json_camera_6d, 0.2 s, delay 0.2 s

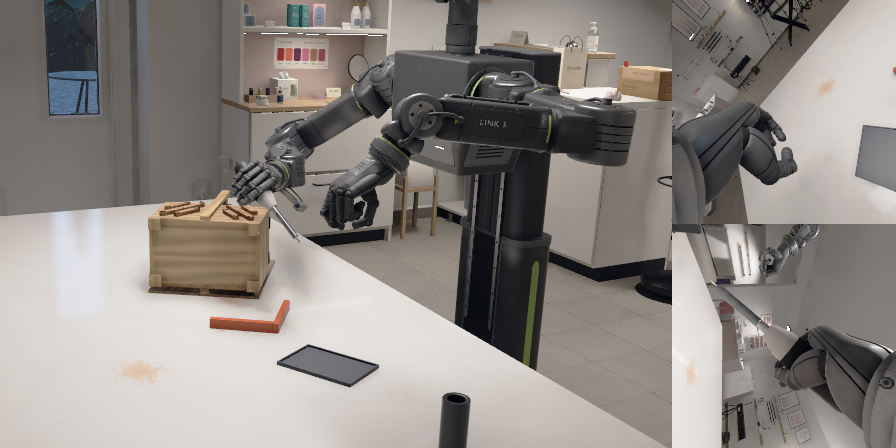R -176 -43 1649, -65 57 -49, 30 -41 -86, 0, tips 13 38 102, 17 47 104, 4 28 98, -11 39 103, -24 40 91. L 19 11 1316, -4 97 26, 95 -4 31, 4, tips 14 -28 90, 15 -51 92, 5 -37 62, -8 -34 56, -18 -33 50. Base. Camera 622, 4 -97 -26
{"right": {"position": [-0.176, -0.043, 1.649], "rotation": [0.694, 0.713, -0.094, 0.299, -0.405, -0.864], "gripper": 0.000, "thumb": [0.013, 0.038, 0.102], "index": [0.017, 0.047, 0.104], "middle": [0.004, 0.028, 0.098], "ring": [-0.011, 0.039, 0.103], "little": [-0.024, 0.040, 0.091]}, "left": {"position": [0.019, 0.011, 1.316], "rotation": [-0.315, -0.258, 0.913, 0.948, -0.042, 0.315], "gripper": 0.004, "thumb": [0.014, -0.028, 0.090], "index": [0.015, -0.051, 0.092], "middle": [0.005, -0.037, 0.062], "ring": [-0.008, -0.034, 0.056], "little": [-0.018, -0.033, 0.050]}, "base": [0.000, 0.000, 0.000]}

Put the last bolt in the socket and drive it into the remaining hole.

{"right": {"position": [-0.216, -0.099, 1.657], "rotation": [0.528, 0.836, 0.150, 0.574, -0.221, -0.788], "gripper": 0.000, "thumb": [0.011, 0.051, 0.097], "index": [0.017, 0.039, 0.102], "middle": [0.004, 0.028, 0.098], "ring": [-0.011, 0.039, 0.103], "little": [-0.023, 0.038, 0.090]}, "left": {"position": [0.019, 0.011, 1.317], "rotation": [-0.315, -0.258, 0.913, 0.948, -0.042, 0.315], "gripper": 0.004, "thumb": [0.014, -0.027, 0.090], "index": [0.015, -0.052, 0.092], "middle": [0.005, -0.036, 0.062], "ring": [-0.008, -0.034, 0.056], "little": [-0.017, -0.032, 0.050]}, "base": [0.000, 0.000, 0.000]}
